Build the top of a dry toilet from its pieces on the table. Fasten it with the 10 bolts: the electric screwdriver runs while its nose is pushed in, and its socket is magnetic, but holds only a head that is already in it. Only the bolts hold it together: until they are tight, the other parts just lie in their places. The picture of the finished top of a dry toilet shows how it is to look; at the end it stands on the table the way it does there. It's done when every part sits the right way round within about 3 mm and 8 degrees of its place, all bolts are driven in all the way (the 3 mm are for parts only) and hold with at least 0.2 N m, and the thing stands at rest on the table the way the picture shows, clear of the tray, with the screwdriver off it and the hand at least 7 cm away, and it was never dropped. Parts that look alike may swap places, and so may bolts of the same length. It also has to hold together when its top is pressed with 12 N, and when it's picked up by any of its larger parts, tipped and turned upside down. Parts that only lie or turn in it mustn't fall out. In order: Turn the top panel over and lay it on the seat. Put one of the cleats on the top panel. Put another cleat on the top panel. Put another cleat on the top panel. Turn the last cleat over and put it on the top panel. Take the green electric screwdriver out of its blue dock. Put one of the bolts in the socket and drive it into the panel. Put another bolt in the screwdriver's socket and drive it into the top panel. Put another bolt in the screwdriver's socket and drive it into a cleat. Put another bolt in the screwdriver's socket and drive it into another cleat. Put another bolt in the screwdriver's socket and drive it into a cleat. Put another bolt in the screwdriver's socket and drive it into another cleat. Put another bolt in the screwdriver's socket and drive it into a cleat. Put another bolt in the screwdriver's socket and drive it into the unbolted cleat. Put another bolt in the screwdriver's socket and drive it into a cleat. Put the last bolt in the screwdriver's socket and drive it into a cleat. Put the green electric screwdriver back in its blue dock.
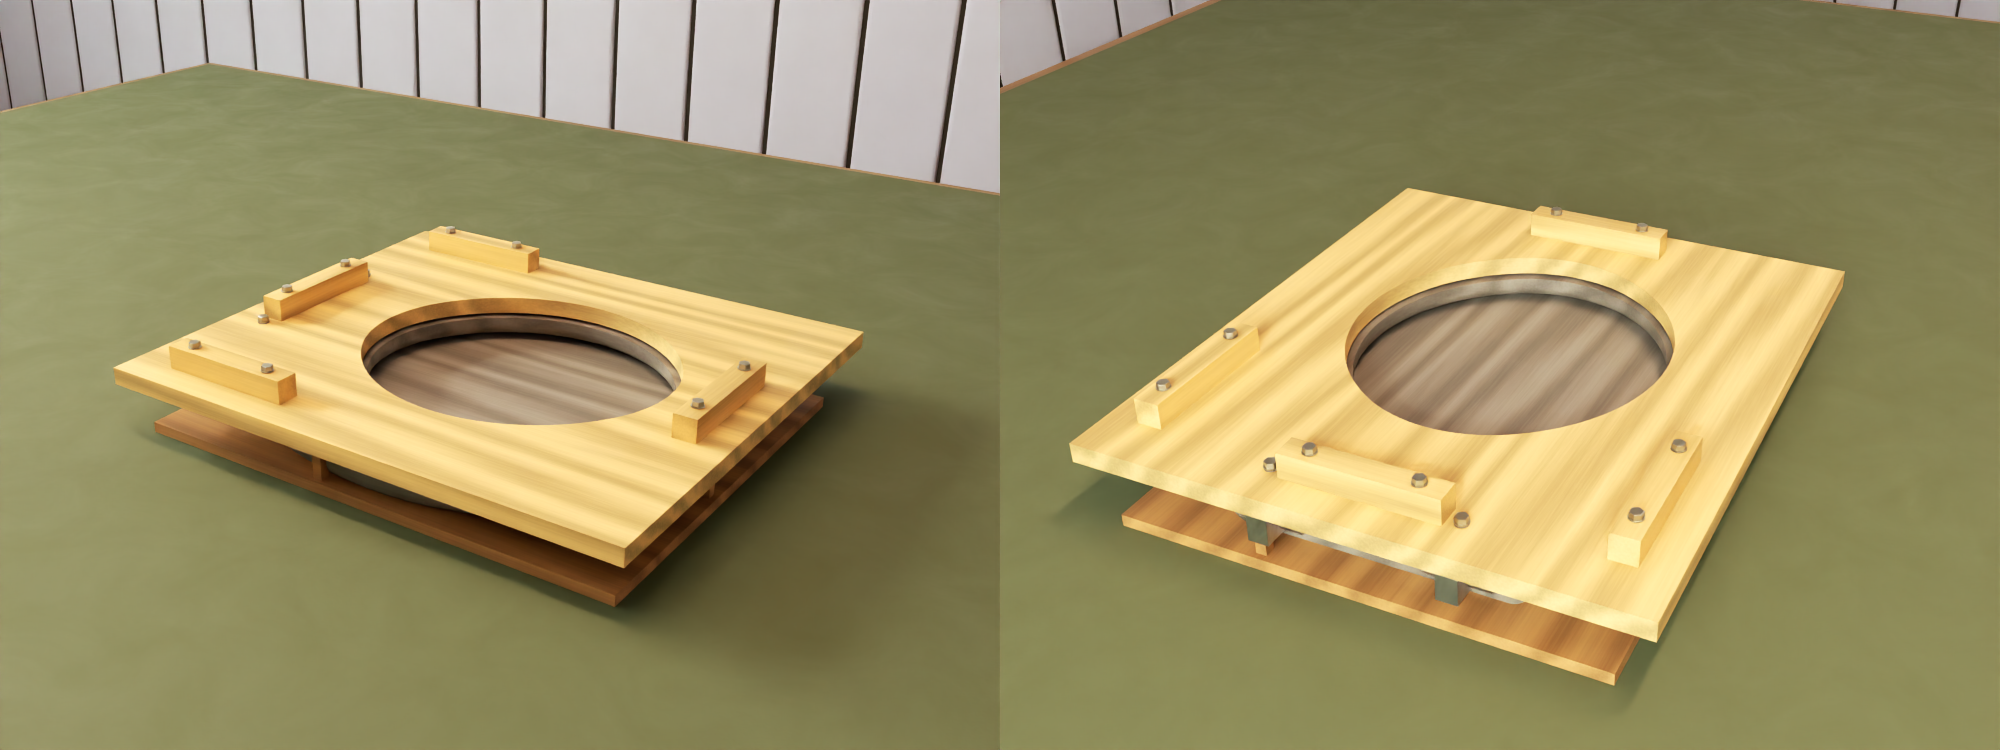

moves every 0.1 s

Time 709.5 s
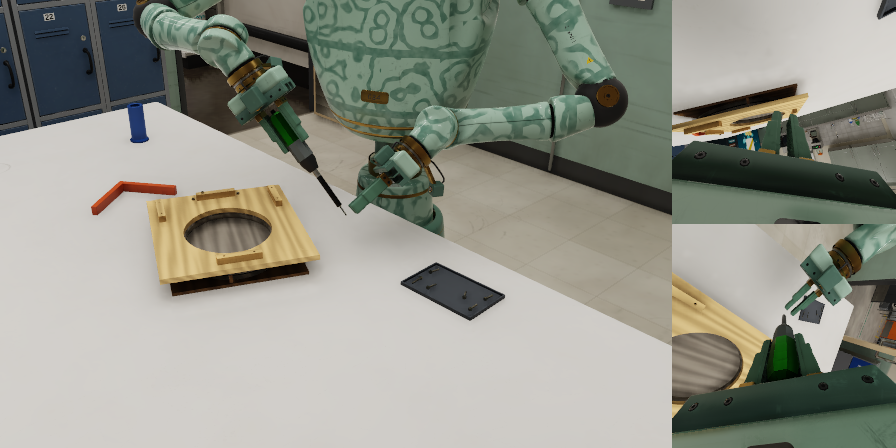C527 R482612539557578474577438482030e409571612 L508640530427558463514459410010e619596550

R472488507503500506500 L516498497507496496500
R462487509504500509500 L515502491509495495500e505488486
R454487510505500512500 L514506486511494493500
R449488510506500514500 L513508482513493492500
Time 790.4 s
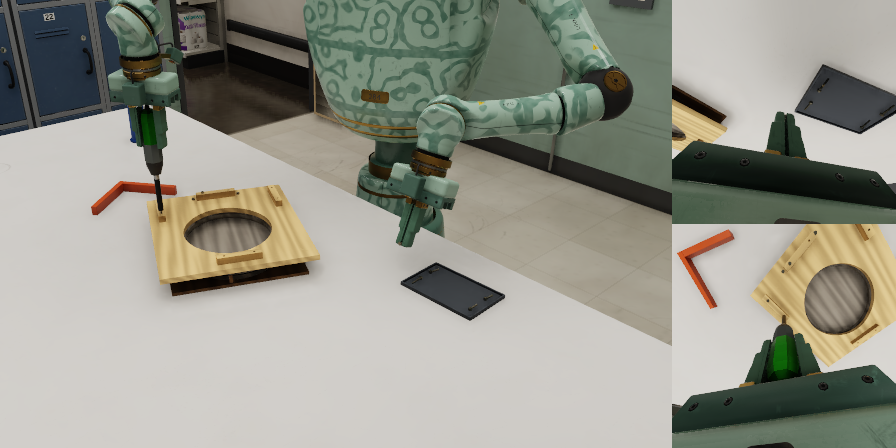C527 R418614542500600501596501473030e403554612 L527648512470591472575505434001e615590539

L470494522486511506500
R500504500 L471494523486511506500
L471493522485511505500
L472493522485511505500
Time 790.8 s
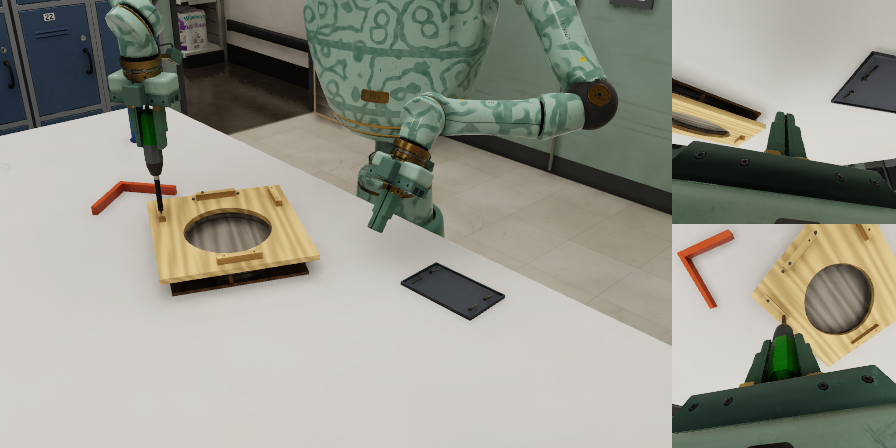C527 R418614542500600501596501473030e403554612 L515645522457581461563496422001e611596544

R500504500 L474493521486509504500
L477493518488508504500
L483495514491506503500
R500504500 L490496508494504502500
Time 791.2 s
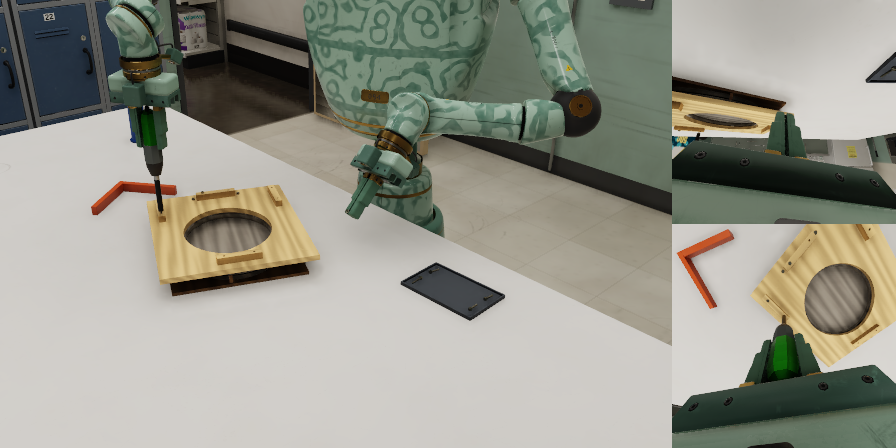C527 R418614542500600501596500473030e403554612 L506643530448571453554485417001e607601549

L495498504
hold
R500504500
hold
